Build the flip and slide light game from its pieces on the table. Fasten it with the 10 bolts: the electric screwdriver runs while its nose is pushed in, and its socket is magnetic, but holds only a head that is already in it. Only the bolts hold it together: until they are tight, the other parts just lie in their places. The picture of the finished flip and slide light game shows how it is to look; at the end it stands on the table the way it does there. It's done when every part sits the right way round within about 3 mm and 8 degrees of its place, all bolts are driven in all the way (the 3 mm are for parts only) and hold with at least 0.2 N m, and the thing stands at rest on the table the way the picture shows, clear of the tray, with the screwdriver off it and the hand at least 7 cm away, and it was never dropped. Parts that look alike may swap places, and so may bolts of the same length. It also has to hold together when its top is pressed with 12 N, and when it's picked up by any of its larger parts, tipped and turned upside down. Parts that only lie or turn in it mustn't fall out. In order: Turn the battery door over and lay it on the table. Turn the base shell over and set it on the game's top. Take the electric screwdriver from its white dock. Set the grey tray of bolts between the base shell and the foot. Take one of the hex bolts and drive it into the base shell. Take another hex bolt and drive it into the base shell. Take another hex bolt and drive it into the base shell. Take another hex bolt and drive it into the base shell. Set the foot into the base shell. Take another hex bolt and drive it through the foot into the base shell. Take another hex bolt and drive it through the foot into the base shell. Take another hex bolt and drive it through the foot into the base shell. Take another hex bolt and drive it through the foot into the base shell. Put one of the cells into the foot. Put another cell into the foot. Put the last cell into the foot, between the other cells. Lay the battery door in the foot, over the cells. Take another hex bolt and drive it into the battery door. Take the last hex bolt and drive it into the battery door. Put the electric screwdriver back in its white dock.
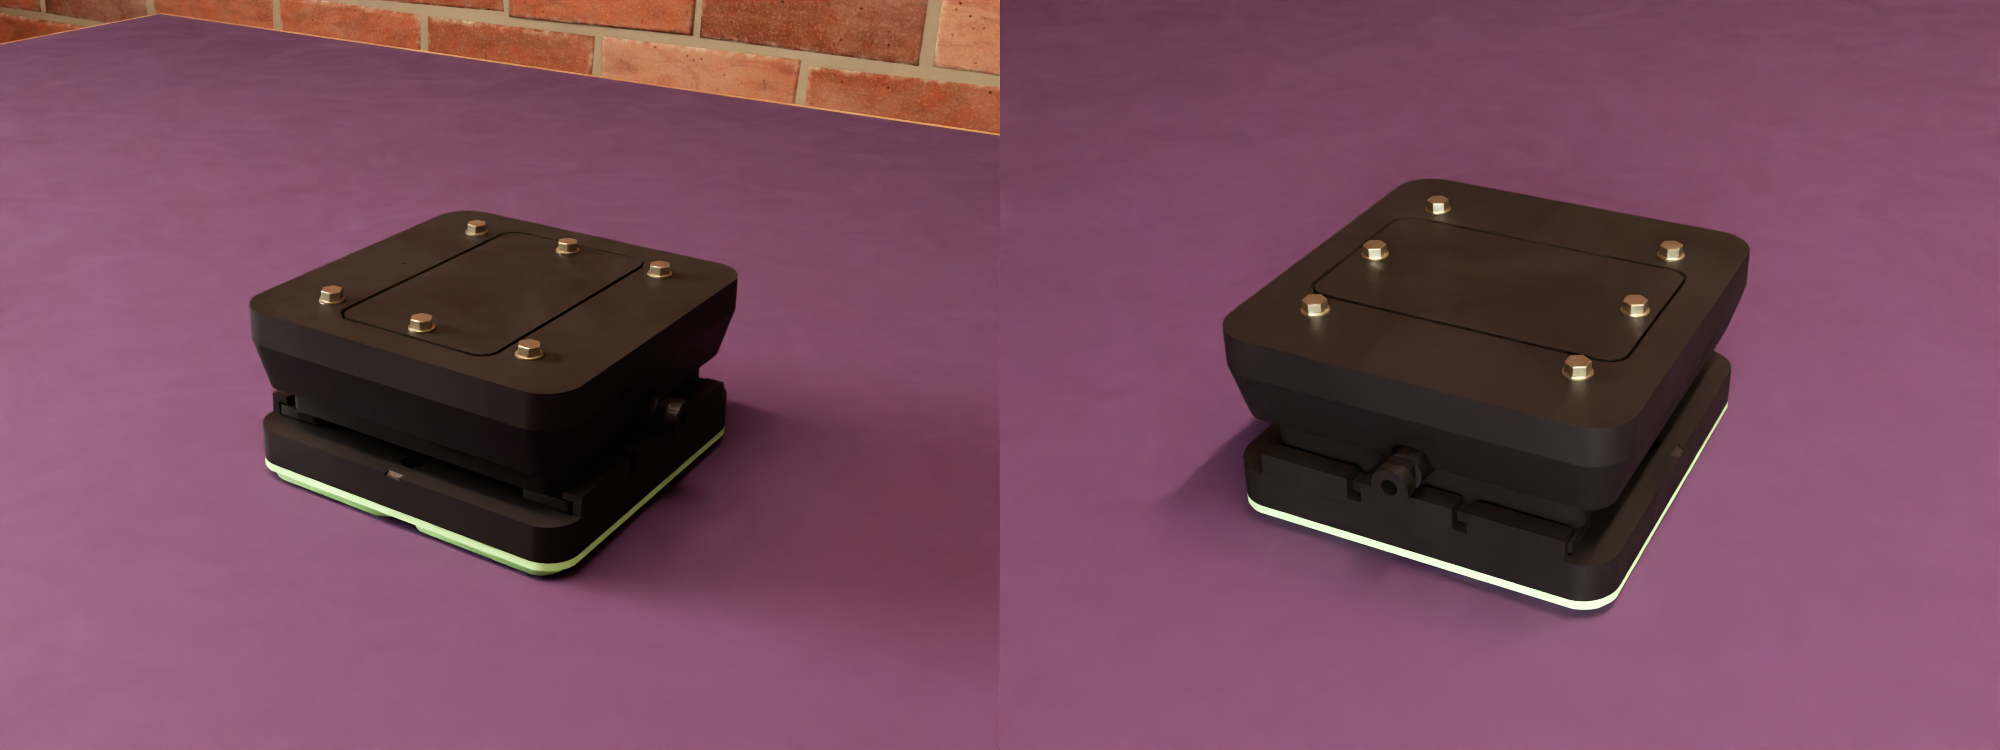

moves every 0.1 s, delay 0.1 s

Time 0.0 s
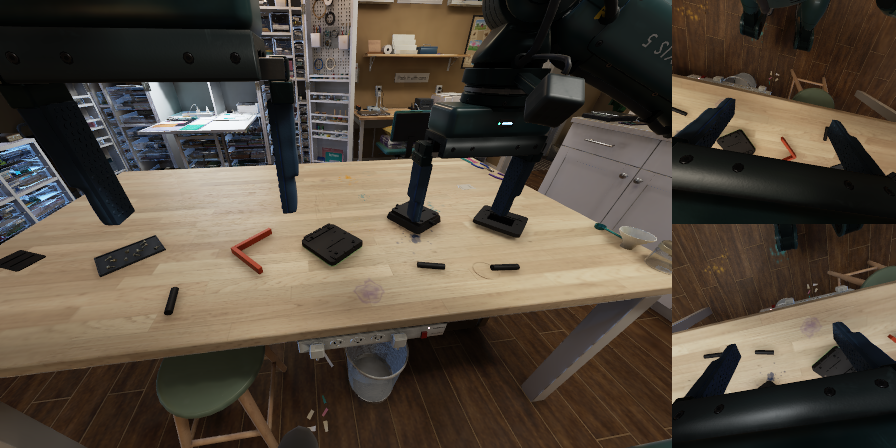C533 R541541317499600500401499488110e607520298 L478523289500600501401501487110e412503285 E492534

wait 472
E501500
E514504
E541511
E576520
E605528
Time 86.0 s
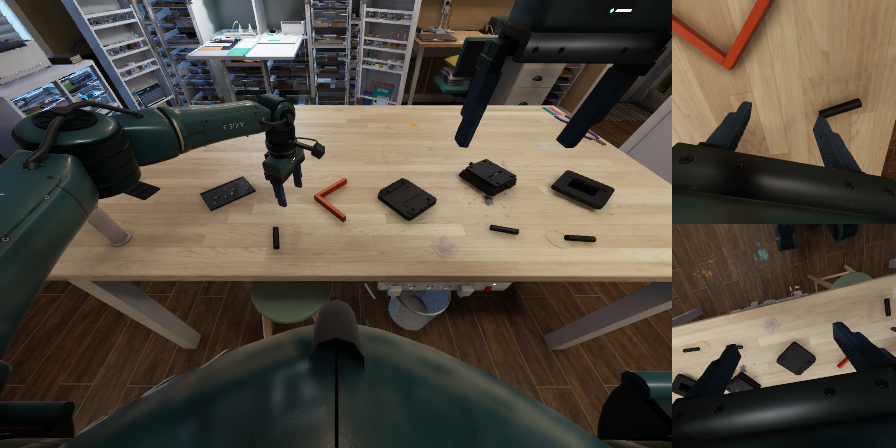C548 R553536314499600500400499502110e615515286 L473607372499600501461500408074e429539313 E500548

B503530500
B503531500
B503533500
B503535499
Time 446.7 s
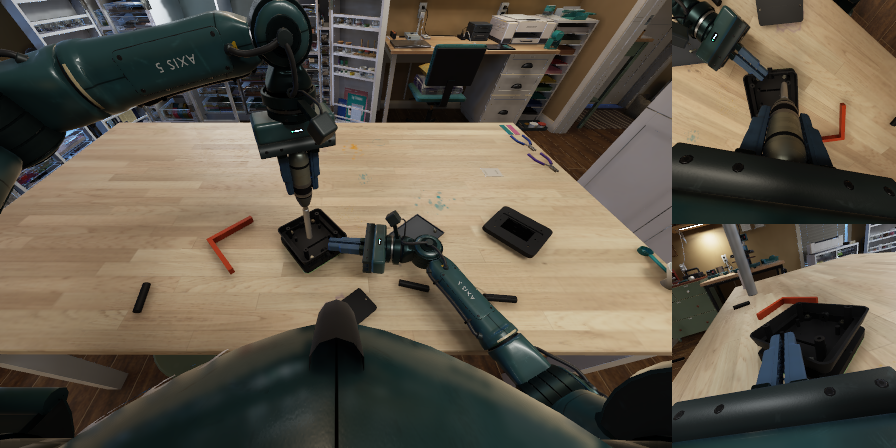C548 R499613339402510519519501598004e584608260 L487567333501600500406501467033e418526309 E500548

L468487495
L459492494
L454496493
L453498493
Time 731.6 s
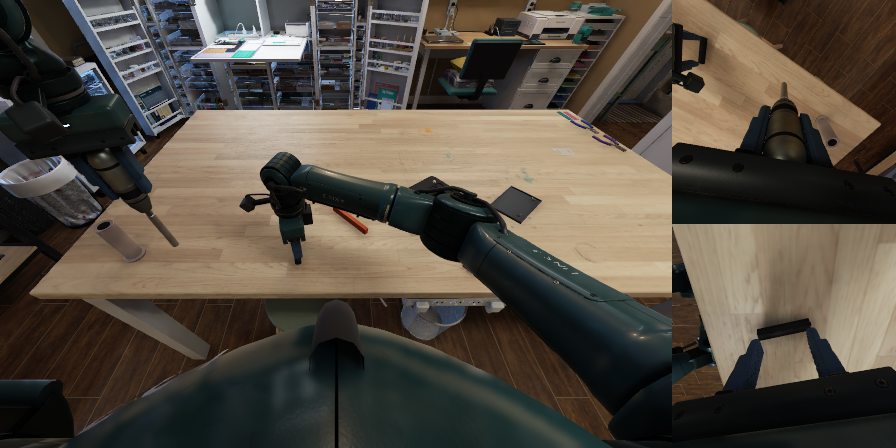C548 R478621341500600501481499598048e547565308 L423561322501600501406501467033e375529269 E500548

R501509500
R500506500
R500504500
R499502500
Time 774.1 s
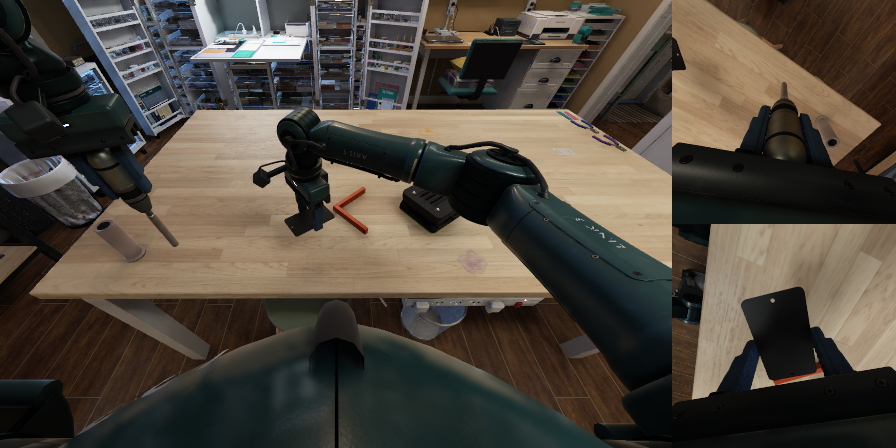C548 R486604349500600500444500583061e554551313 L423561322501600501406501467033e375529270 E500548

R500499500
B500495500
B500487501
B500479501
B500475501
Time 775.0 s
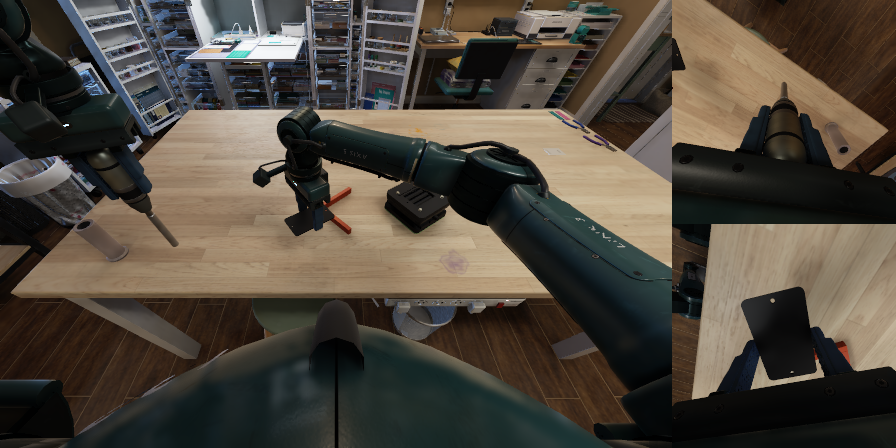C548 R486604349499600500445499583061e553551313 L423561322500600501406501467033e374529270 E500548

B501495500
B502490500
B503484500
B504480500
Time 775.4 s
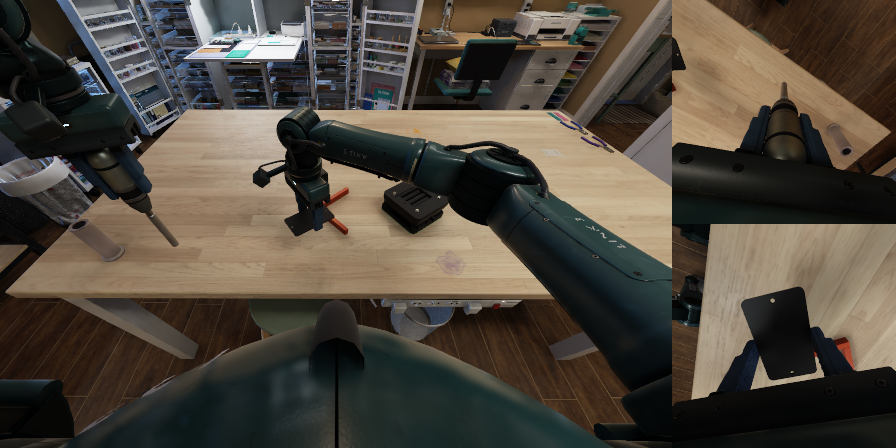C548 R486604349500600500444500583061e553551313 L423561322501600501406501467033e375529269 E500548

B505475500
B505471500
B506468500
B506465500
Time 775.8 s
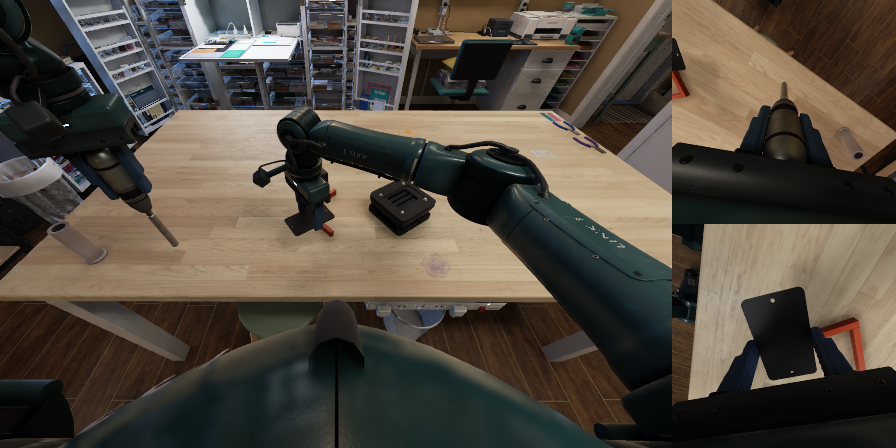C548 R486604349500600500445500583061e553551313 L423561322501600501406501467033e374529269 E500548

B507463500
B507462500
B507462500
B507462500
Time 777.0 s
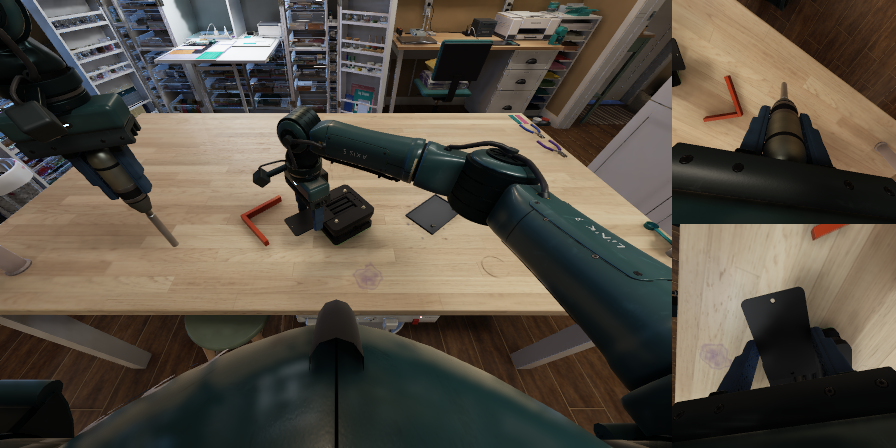C548 R486604349499600500444499583061e553551313 L423561322500600501406501467033e374529269 E500548

B501490500
B501495500
B506495500
B516489500
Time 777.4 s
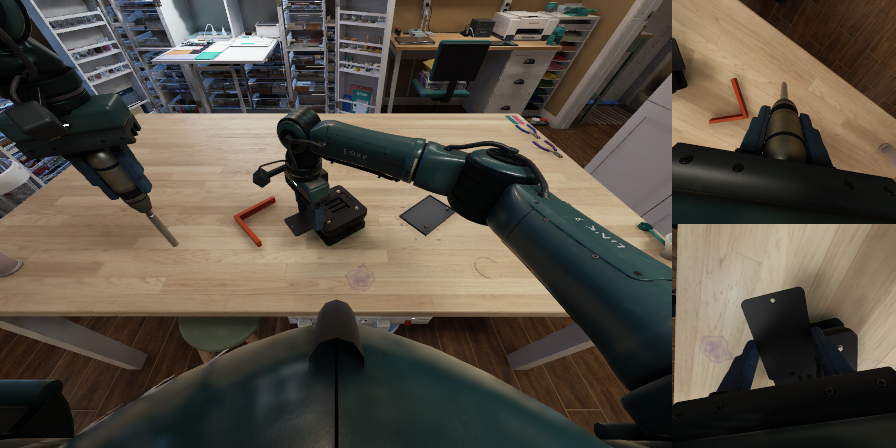C548 R486604349499600500444499583061e554551313 L423561322500600501406501467033e375529270 E500548

B528480500
B536474500
B537474500
B530479500
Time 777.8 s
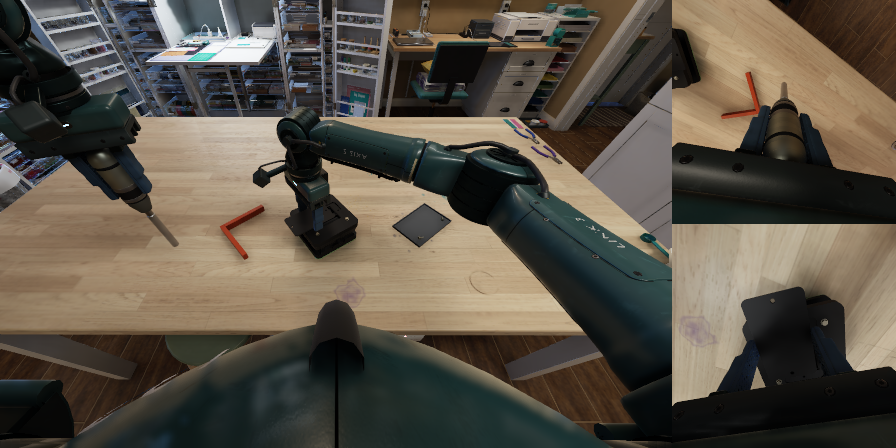C548 R486604349500600500445500583061e553551311 L423561322500600501406501467033e374529267 E500548

B518487500
hold
R499499498501500500500
hold
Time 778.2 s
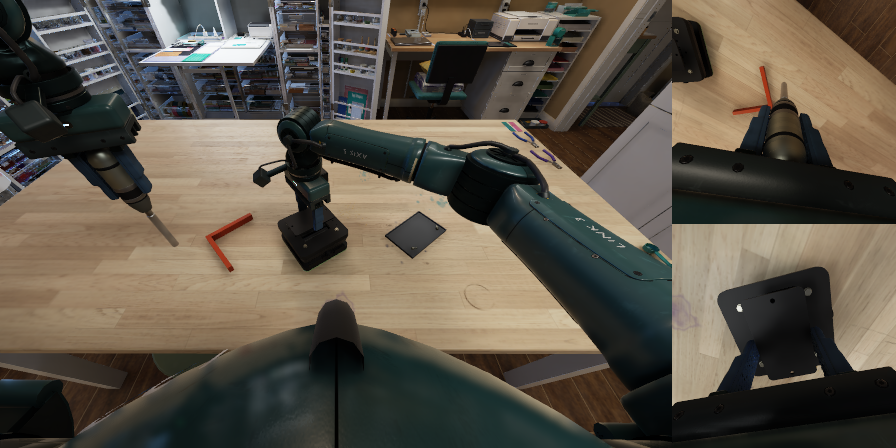C548 R486604349499600500445500583061e554551313 L423561322500600501406501467033e375529270 E500548

hold
hold
hold
hold
hold
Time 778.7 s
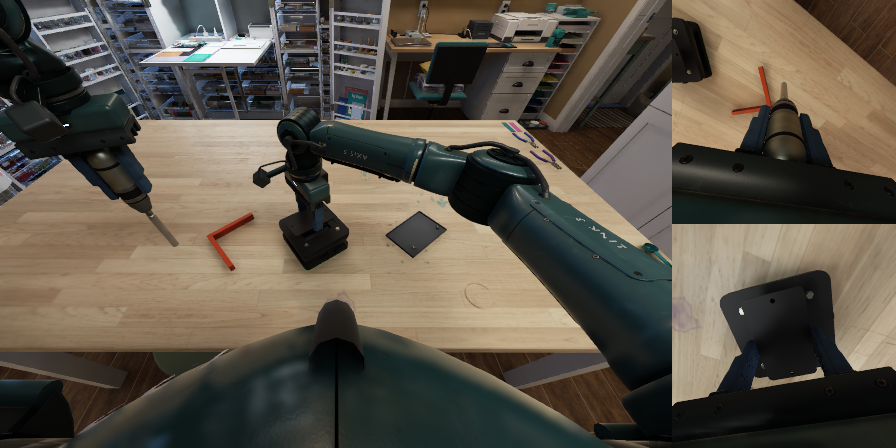C548 R486604349499600501445499583061e554551313 L423561322501600501406501467033e375529269 E500548

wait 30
R500501500
R501503501
R502506501
R503508500
R503510500
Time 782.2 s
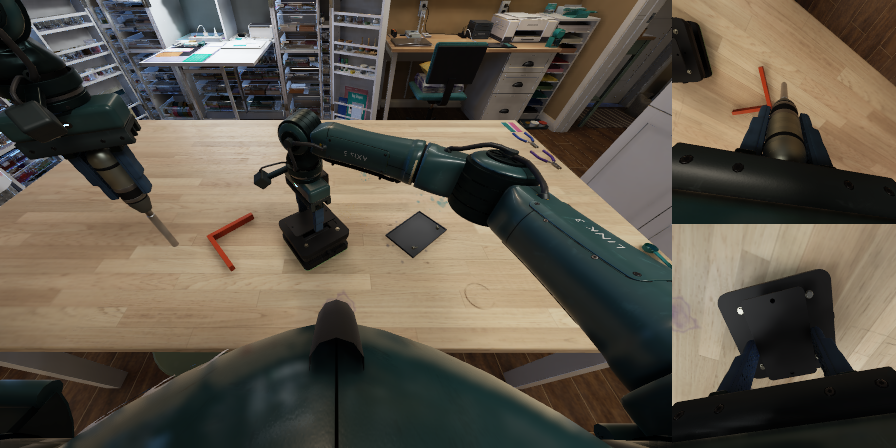C548 R487605349499600501445499583061e555551313 L423561322501600501406501467033e375529270 E500548

R502511500
R501509500
R500507500
R500505500
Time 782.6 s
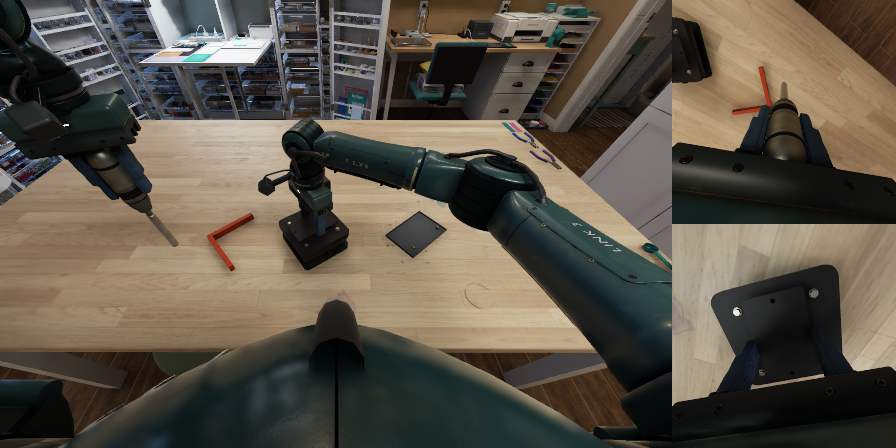C548 R487610349499600501445499583061e555553313 L423561322501600501406501467033e375529269 E500548

R500504500500500500514
R500502500500500500509
hold
hold
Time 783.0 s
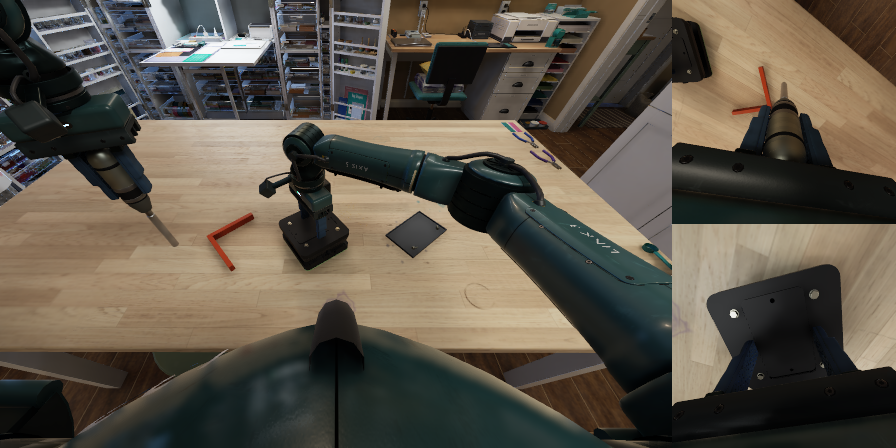C548 R487611349499600501445499583071e555554313 L423561322501600501406501467033e375529270 E500548

R501501500
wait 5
R501499500
R501497500
R501494500
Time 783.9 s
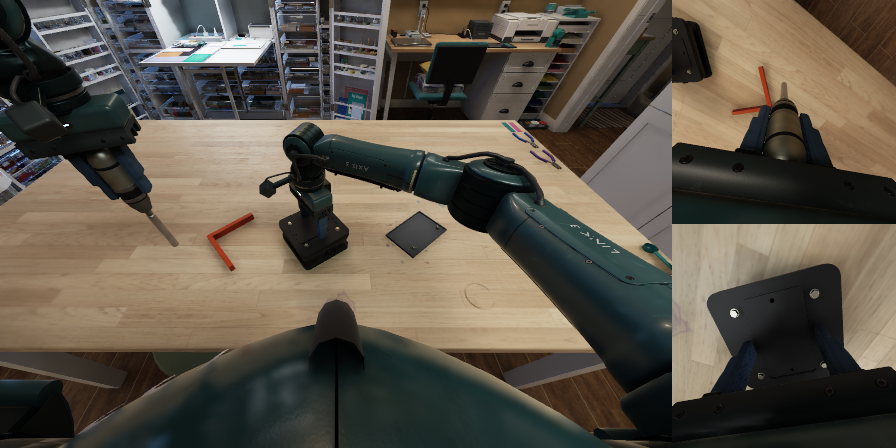C548 R488611349499600501445499583070e555554312 L423561322501600501406501467033e375529269 E500548

R500492500
R499493500
R499495500
hold
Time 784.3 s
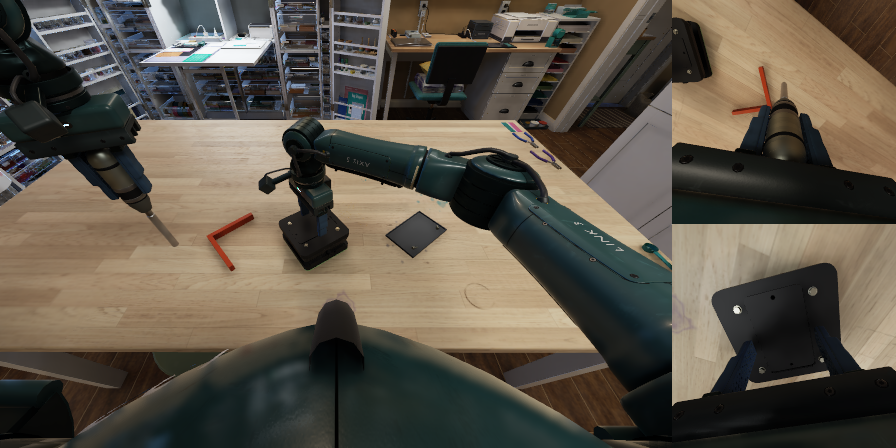C548 R488608349499600501445499583070e555553313 L423561322501600501406501467033e375529270 E500548

hold
R500500500500500500468
hold
hold
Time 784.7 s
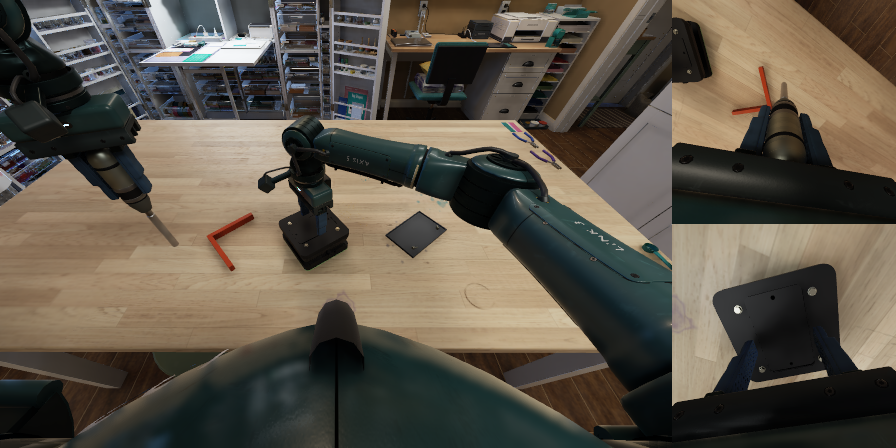C548 R488608349499600501445499583063e555553313 L423561322501600501406501467033e375529270 E500548

hold
hold
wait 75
R500501500
R499504499
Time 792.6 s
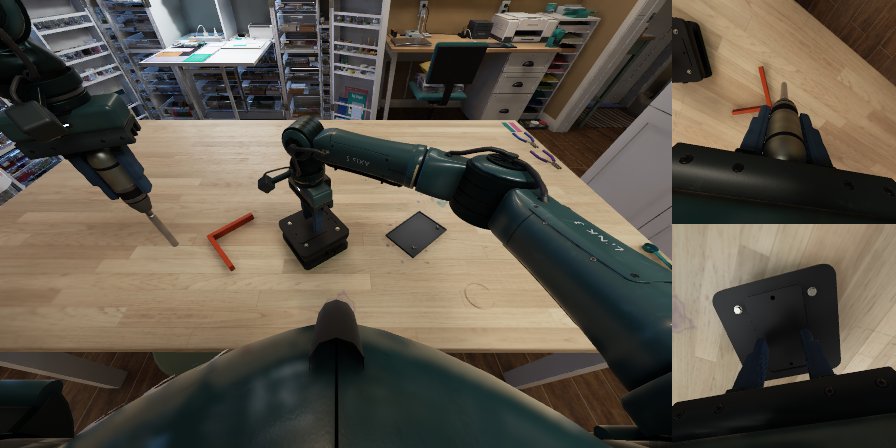C548 R488608349499600501445499583038e555553313 L423561322501600501406501467033e375529270 E500548

R499507498
R499508499
R500507500
R500506500
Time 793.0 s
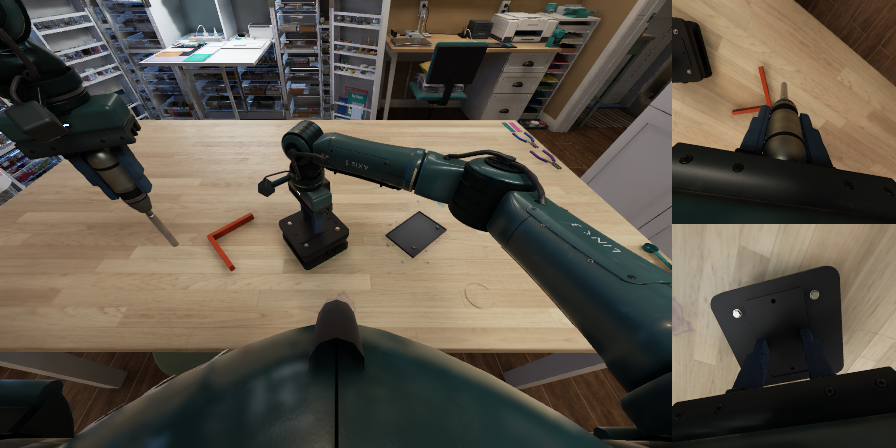C548 R487610349499600501445499583038e555554313 L423561322501600501406501467033e375529270 E500548

hold
R501505500
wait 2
R502505501
hold
R503505501
R503504502
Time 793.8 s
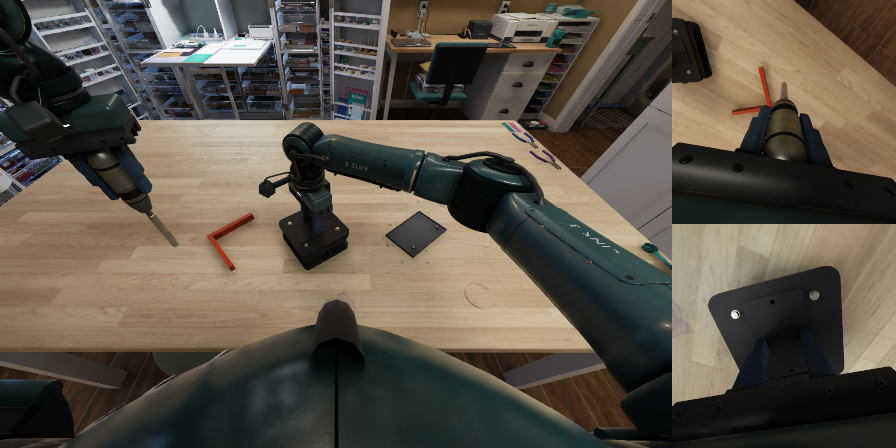C548 R487611349499600501445499583039e555554313 L423561322501600501406501467033e375529270 E500548

R503503501
R502500501
R500494500
R499491500
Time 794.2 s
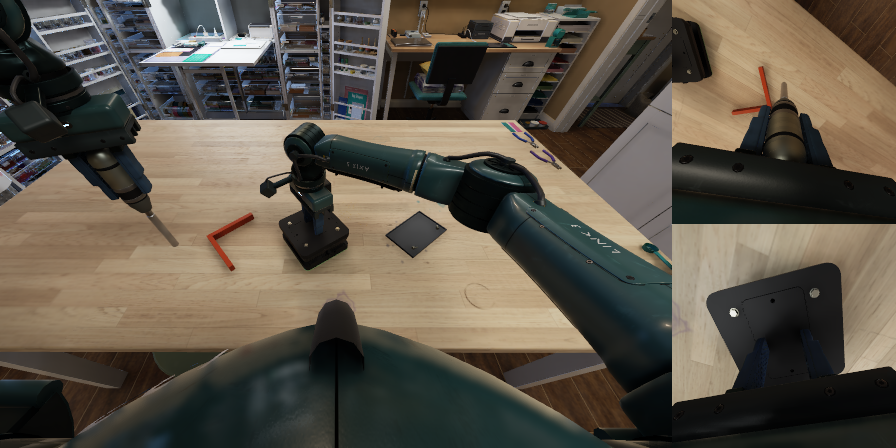C548 R488611349499600501445499583038e555554312 L423561322501600501406501467033e375529269 E500548

R499491499
R500495499
hold
R500499500
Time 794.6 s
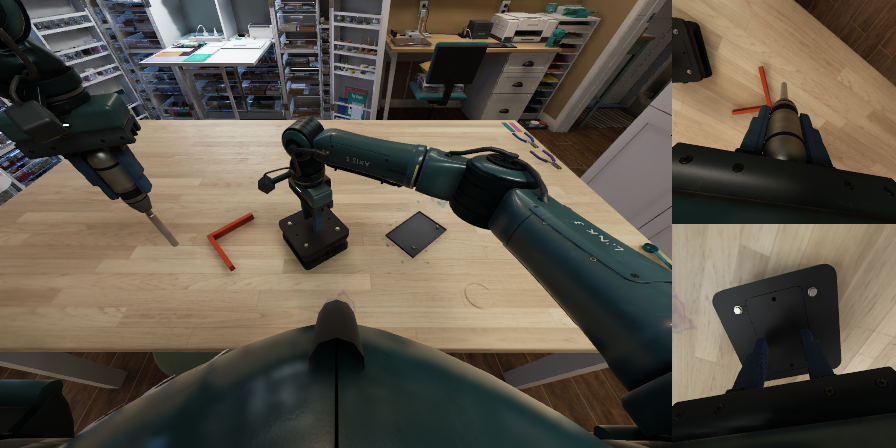C548 R488608349499600501445499583038e555552313 L423561322501600501406501467033e375529270 E500548

hold
hold
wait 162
R500497499
R501494499
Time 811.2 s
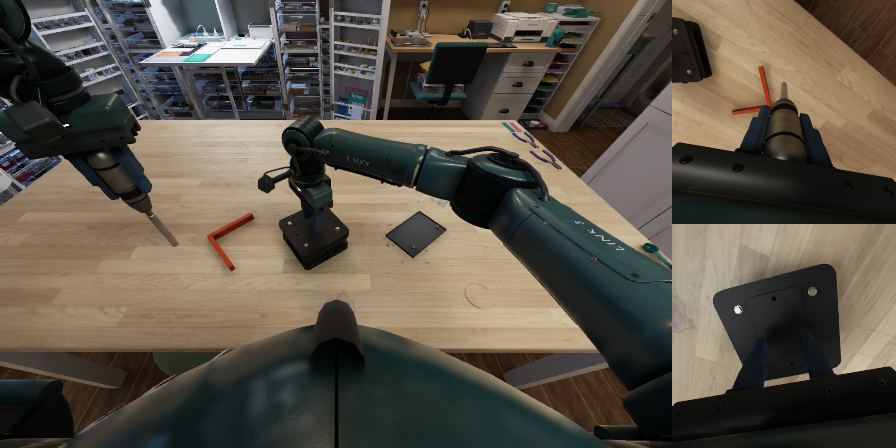C548 R488608349499600501445499583038e555552313 L423561322501600501406501467033e375529270 E500548

R505489499
R512487499500502500475
R524488498500504500500
R535492497500505500500
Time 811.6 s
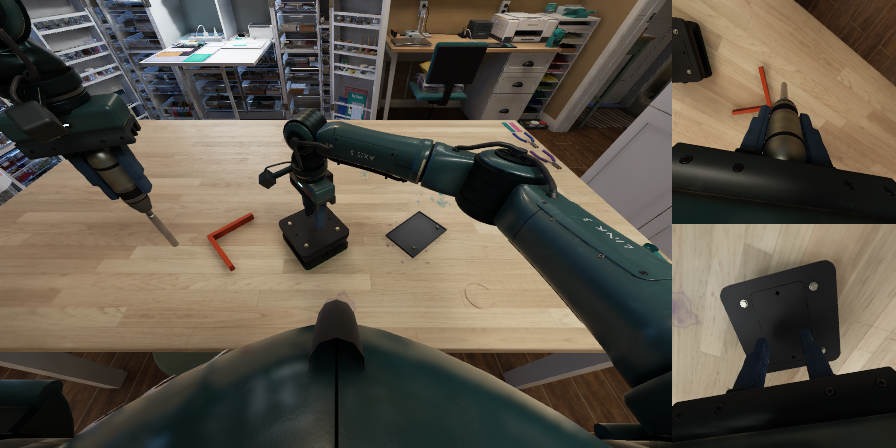C548 R490604349499600501445499584033e558551313 L423561322501600501406501467033e375529269 E500548

R546498498500506500500
R553504499500506500500
R554508498499507500500
R554509496499507500500
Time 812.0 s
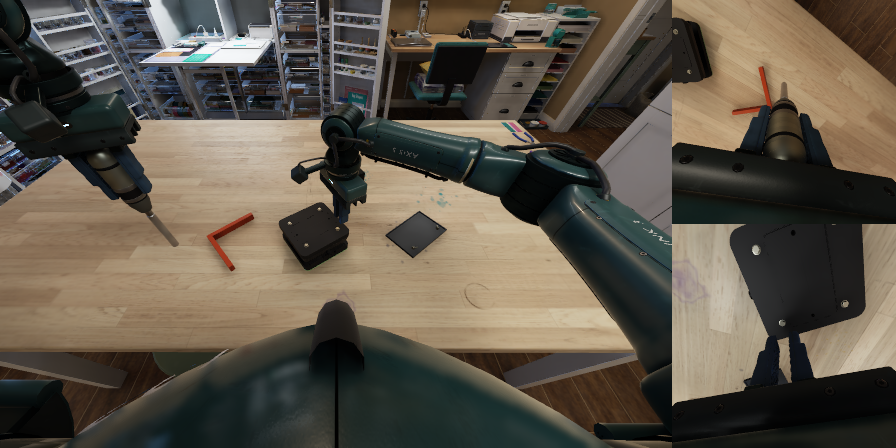C548 R507603348499600502452498588013e576551312 L423561322501600501406501467033e375529269 E500548

R555508495500507500500
R558508495500508500500
R555508495499508500500
R552510494499507499500
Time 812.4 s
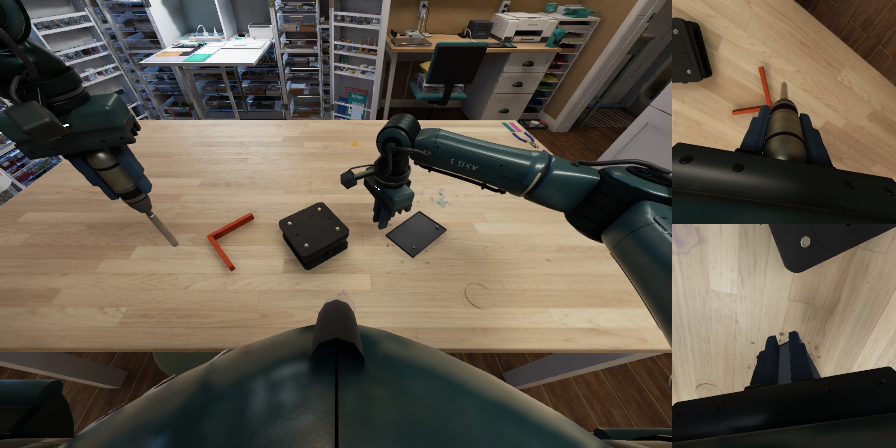C548 R531606346499600502462498592013e596552304 L423561322501600501406501467033e375529269 E500548

R542513495500505499500
R533517497500504500500
R519520499
R510521500500501499500
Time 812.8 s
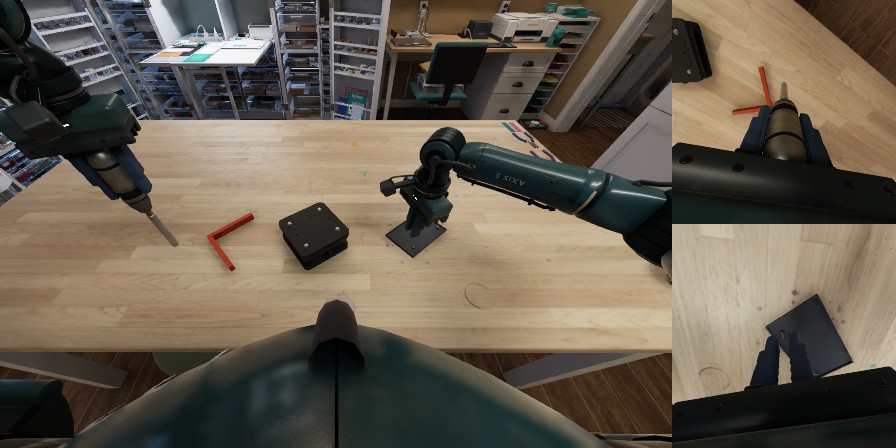C548 R549611344499600501470499595013e608554295 L423561322501600501406501467033e375529270 E500548

R503517499500501499500
R500511500
R500506500
hold
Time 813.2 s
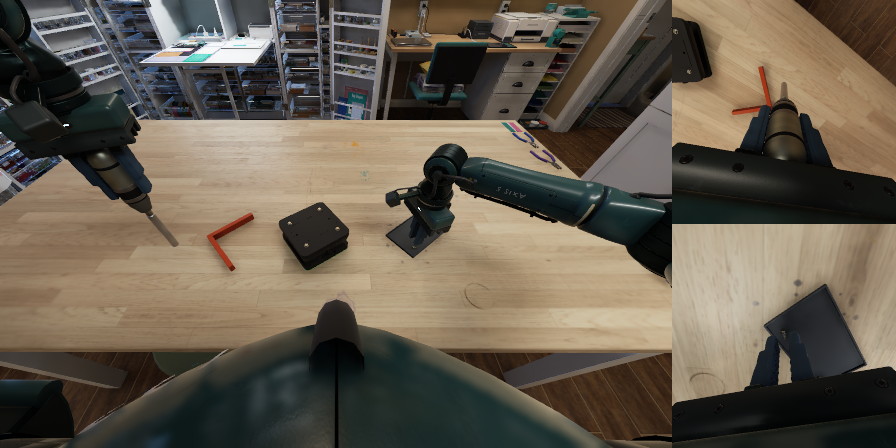C548 R551618344500600501471499596013e609556294 L423561322501600501406501467033e375529269 E500548

hold
hold
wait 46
R499501499 L503499501
R499503499 L509498502
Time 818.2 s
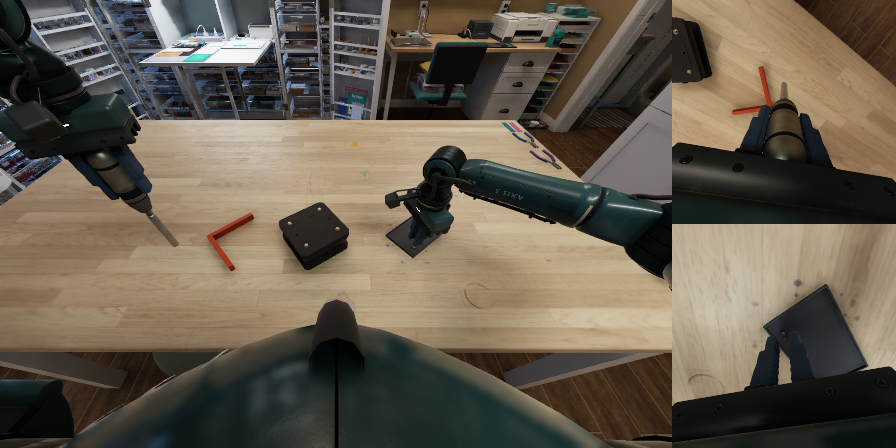C548 R551619344500600501471499596013e609557294 L423561322501600501406501467033e375529270 E500548

R499506499 L519497505
R500509499500501500500 L528496507
R500512499 L538495510
R500514499 L547495512
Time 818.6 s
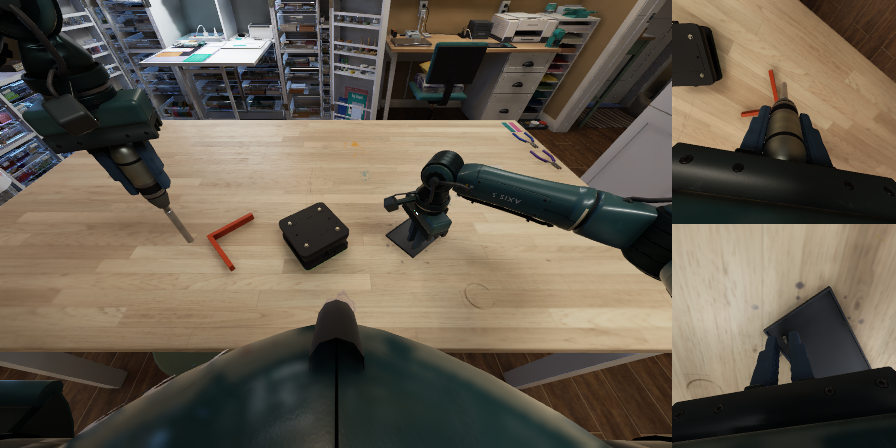C548 R551622344500600501472499596013e609558294 L432560324500600501406501467033e378528275 E500548

R500512499 L552495514
R499509500 L552494515e533487536
R499506500 L553494516
R499503499500501500487 L554494516
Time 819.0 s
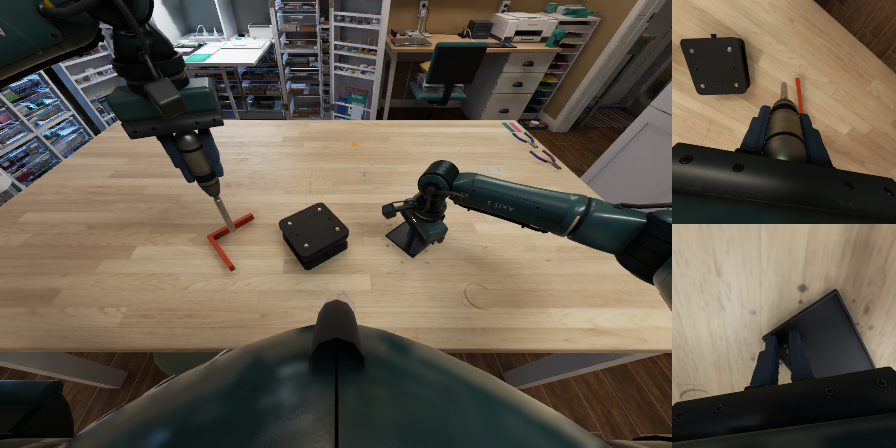C548 R551627344500600501472499596013e608560293 L453559330500600500406500467033e390524290 E500548

L552496514
L548495513
R500502500 L546496512e540491520
L548497512
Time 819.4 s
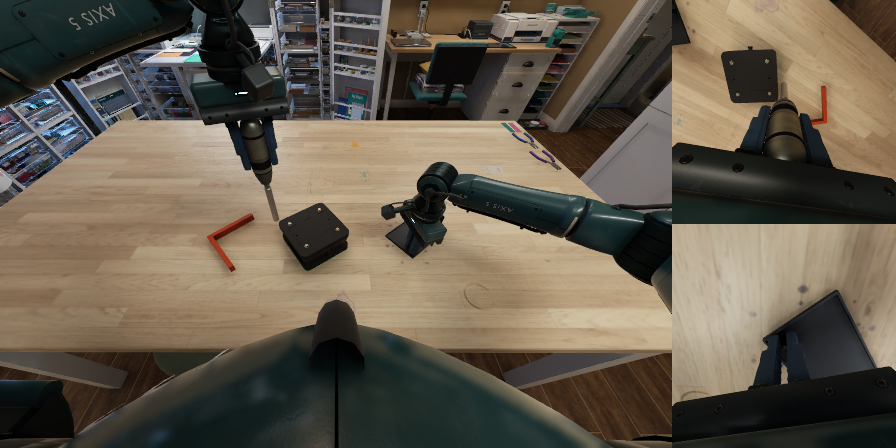C548 R551627343500600501473499596008e608560294 L474557336500600500406500467033e407521303 E500548

R500501499 L544501511
R500499499 L536506509
R500497500 L523510506
R500494502500499500500 L511511504
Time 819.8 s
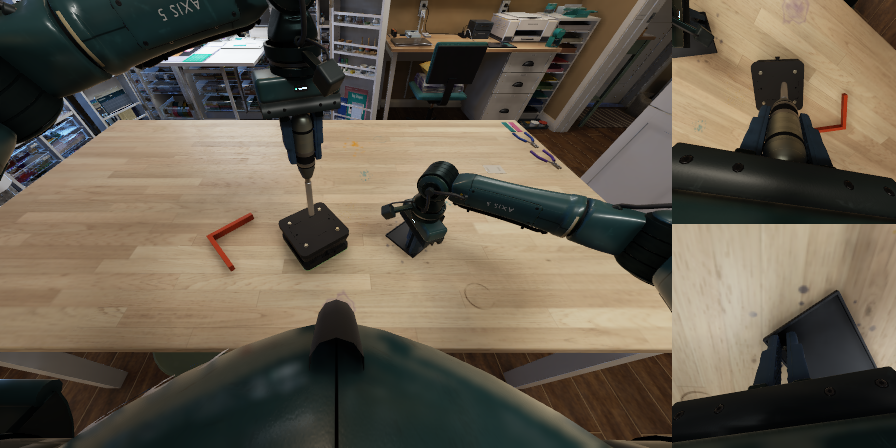C548 R550626343500600501473499596008e608560293 L491558340500600500406500467033e423518309 E500548

R499494505 L504509502
R498496508500499500500 L501505501
R498499508 L500502500
R499503507500499500500 L500500500
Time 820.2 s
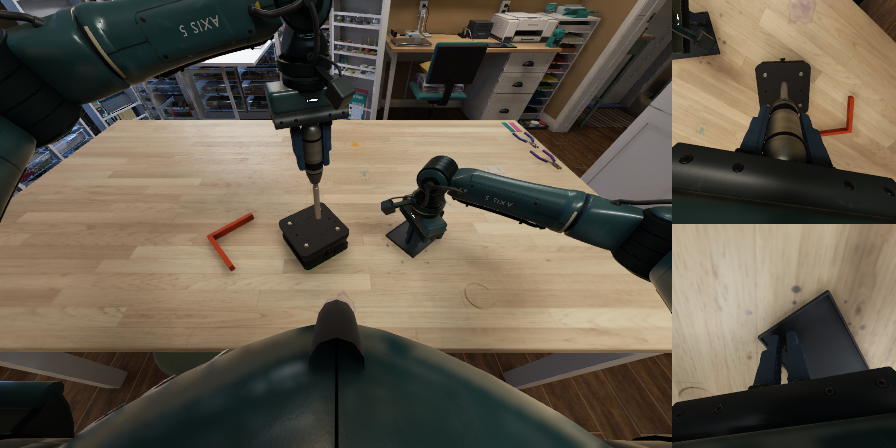C548 R550625346500600501471499596008e607559294 L492562341500600501406501467033e426520310 E500548

R500505505
R499506502500500500514
R499504500500500500506
hold
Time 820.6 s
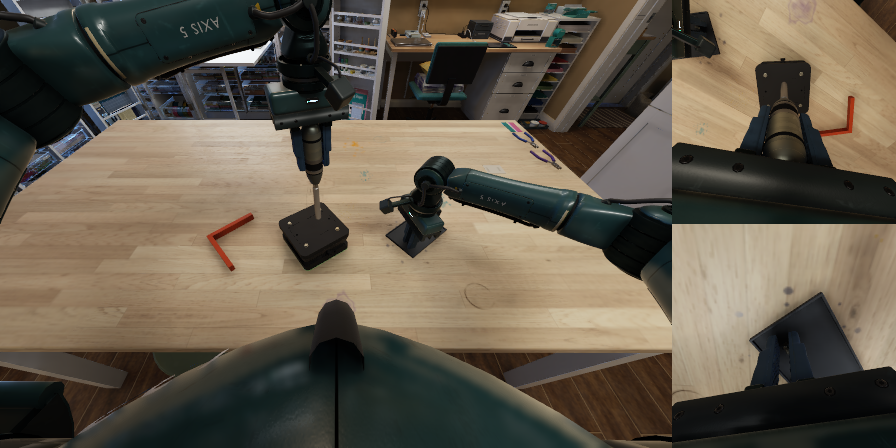C548 R550626347500600501471499596016e605560296 L492562341501600501406501467033e426520310 E500548

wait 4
R500499501
R500497501
R502493501
R504490501
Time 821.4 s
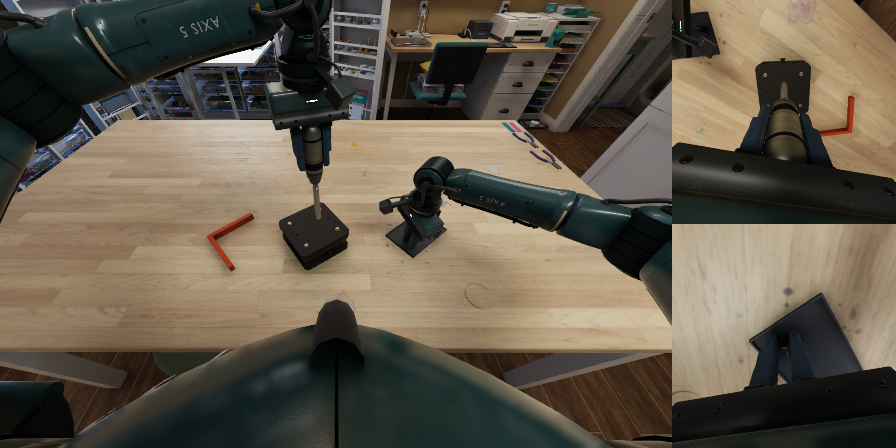C548 R550626347500600501471499596014e605560296 L492562341501600501406501467033e426520310 E500548

R507490502
R509492503
R509494503
R508496502
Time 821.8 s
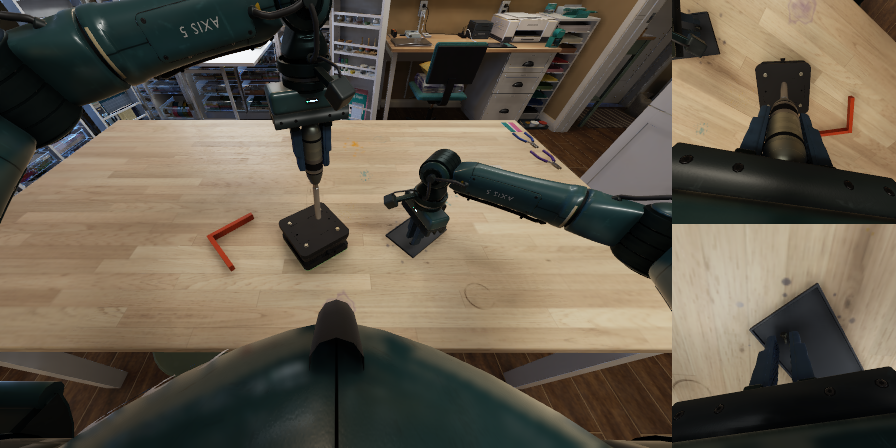C548 R552623348500600501471499596014e607558295 L492562341501600501406501467033e426520310 E500548

R505498501
hold
hold
hold
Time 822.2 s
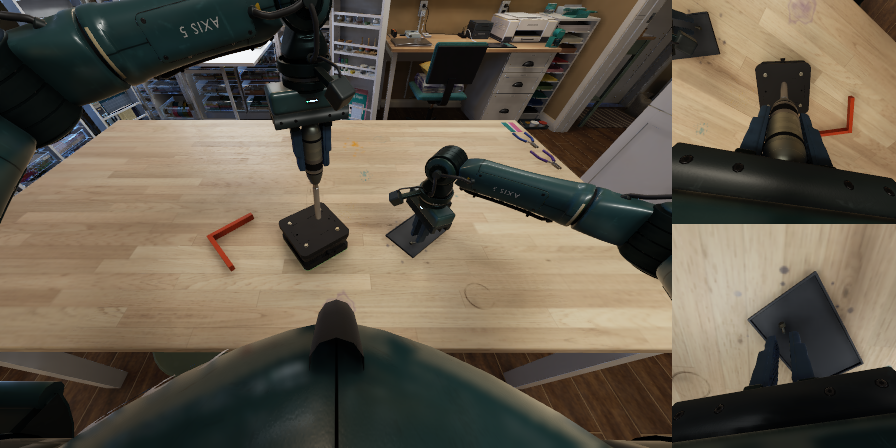C548 R555621349500600501471499596014e608557294 L492562341501600501406501467033e426520310 E500548

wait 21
R500501500500500500495
R500503500500499500500
R500505500
R500507500500499500500
R500509500500499500500
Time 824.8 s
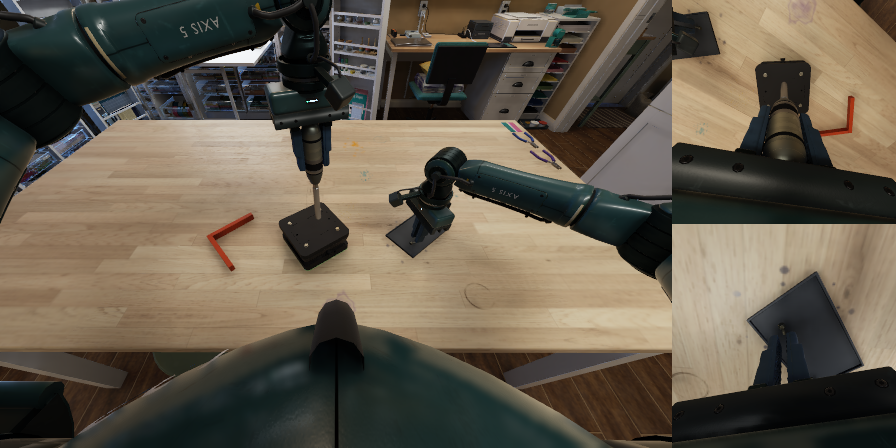C548 R555623349500600501470499595009e608558294 L492562341501600501406501467033e426520310 E500548

R500511500
R501510500500499500500
R501507500
R500504500
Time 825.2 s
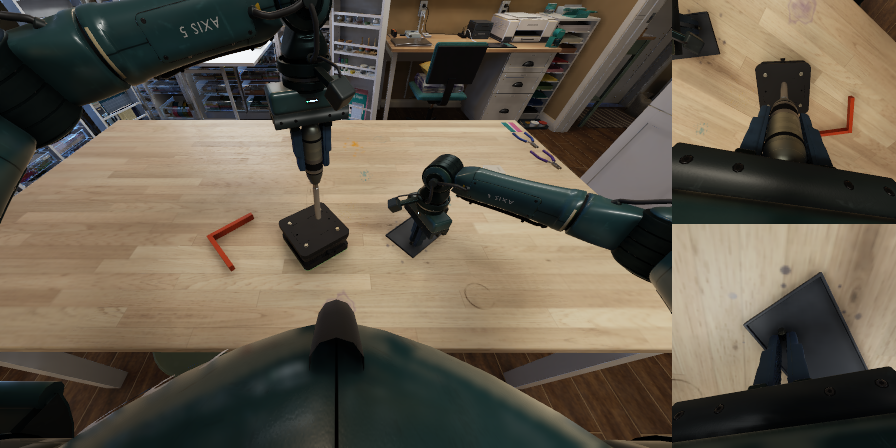C548 R555627349500600500469500595009e607559294 L492562341501600501406501467033e426520310 E500548

hold
hold
R500501500500500501492
R500502500
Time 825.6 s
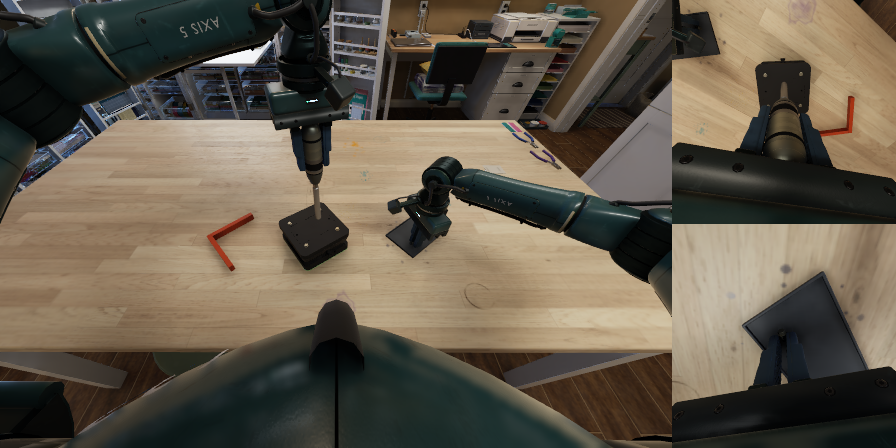C548 R555627349500600501468499595008e607560294 L492562341501600501406501467033e426520310 E500548

hold
hold
hold
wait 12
R500502499500500500509
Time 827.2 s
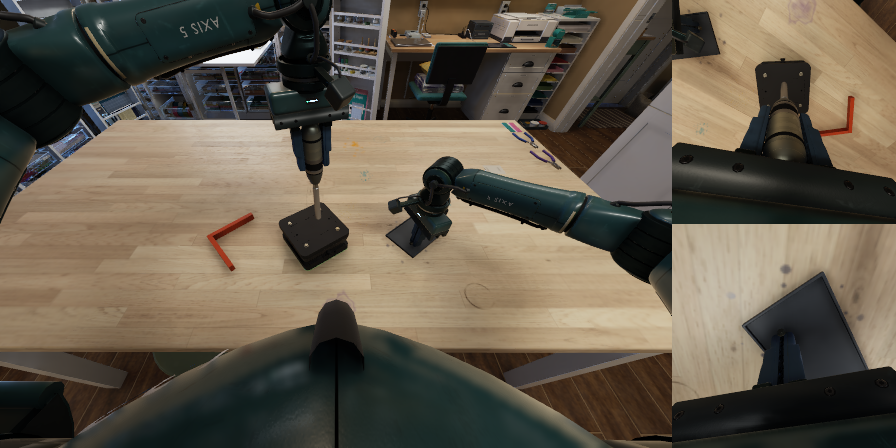C548 R555627349499600501468499595003e607560294 L492562341501600501406501467033e426520310 E500548

R500498500
R500492500
R498483500501501501509
R494478499501502504500
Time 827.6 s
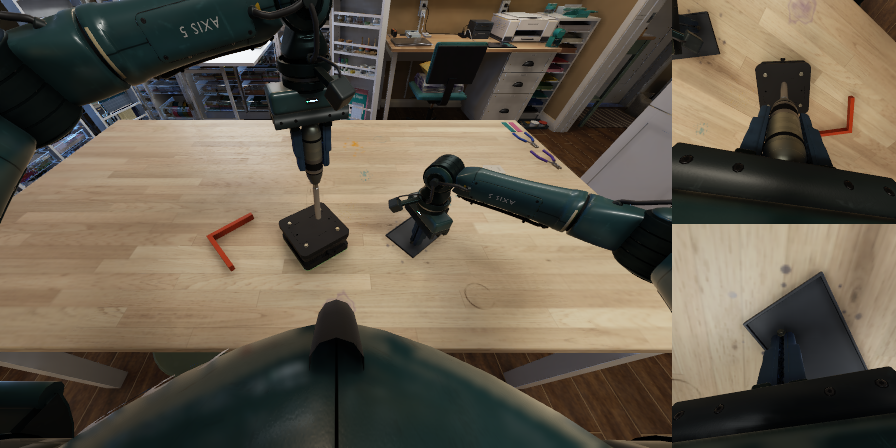C548 R555625349499600501468499595004e607559294 L492562341501600501406501467033e426520310 E500548

R487476497501503510500
R480477496501506517500
R470479495502509525500
R462481494502511533500
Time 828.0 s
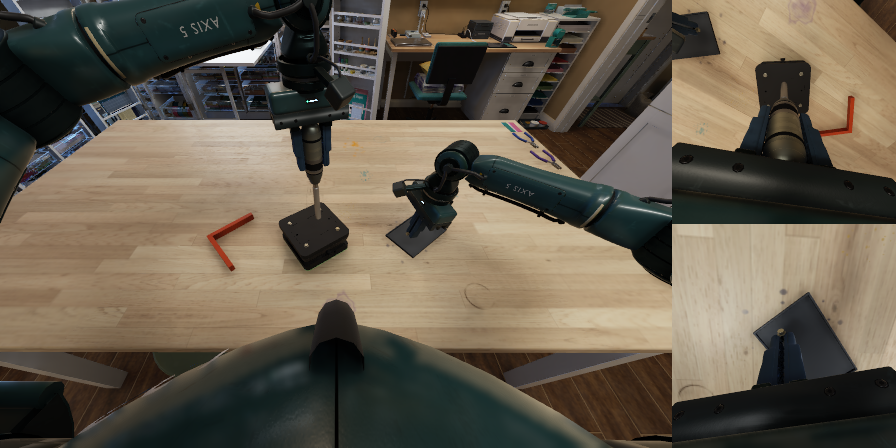C548 R548616348482598504476492597004e611557292 L492562341501600501406501467033e426520310 E500548

R458482492501512537500
R457481491500512539500
R458480490499510539500
R461479489498509538500
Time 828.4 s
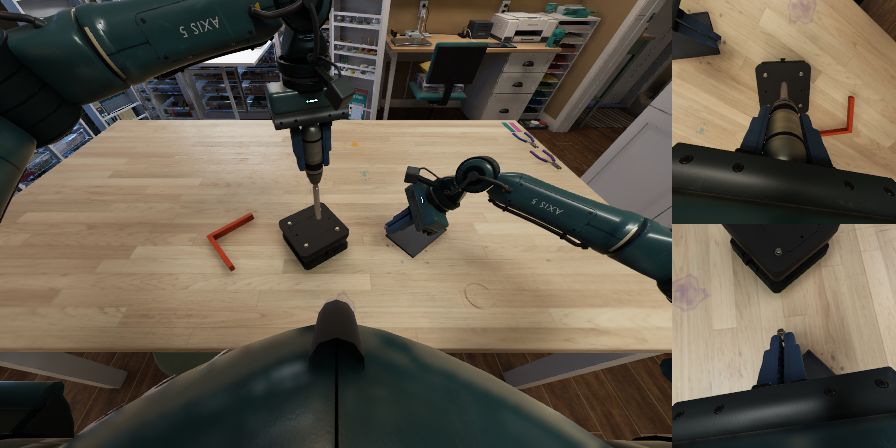C548 R531607345436576512499484599004e617563283 L492562341501600501406501467033e426520310 E500548

R464480489496508537500
R466482490496506536500
R466485492496505533500
R466490495496504528500
